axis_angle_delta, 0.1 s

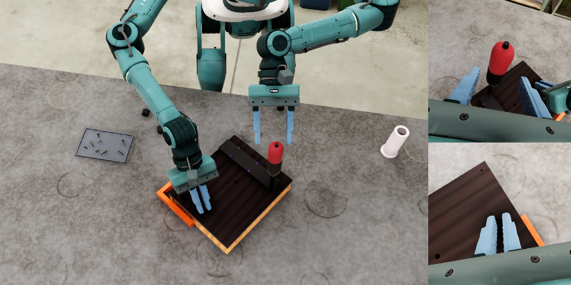R 700 -217 826, 54 21 -81, 36 -93 0, 11. L 632 -51 1009, 79 -6 -61, -12 -99 -5, 60. Base. Camera 1154 -239 1830, -54 6 -84, 10 100 0

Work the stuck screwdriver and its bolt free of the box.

right position: 0.0 0.0 -1.6; rotation: -0.31 0.95 0.06 1.2; gripper: 1.1
left position: 0.8 -0.1 2.3; rotation: 0.51 0.65 -0.56 0.3
base: 0.0 0.0 0.0
